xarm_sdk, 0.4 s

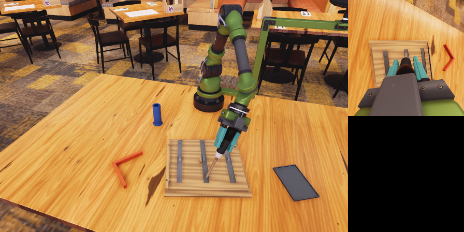R 464 138 150, 56 -21 -80, 30 -85 43, 39. Camera 1059 164 720, -75 -26 -60, -31 95 -2
arm.set_servo_cartesian([463.5, 137.7, 149.9, 151.6, -24.5, 32.2])
arm.set_gripper_position(352)

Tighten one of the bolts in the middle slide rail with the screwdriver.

arm.set_servo_cartesian([466.7, 134.8, 152.0, 153.0, -23.6, 31.7])
arm.set_gripper_position(264)
